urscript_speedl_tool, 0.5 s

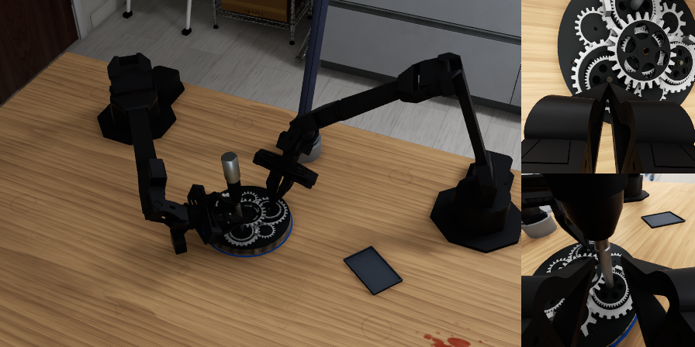R -61 1148 1100, 85 42 31, 33 3 -94, 30. L 13 1187 1182, -30 92 -26, -88 -16 45, 0. Camera 1231, -1 68 73, 100 1 0

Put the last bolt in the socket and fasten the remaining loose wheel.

speedl(in_tool([0.003, 0.001, -0.009, -0.92, 0.05, 0.51]), a=5) # right
rq_move(139) # right
speedl(in_tool([0.000, 0.000, 0.000, 0.00, 0.00, 0.00]), a=5) # left
rq_move(255) # left
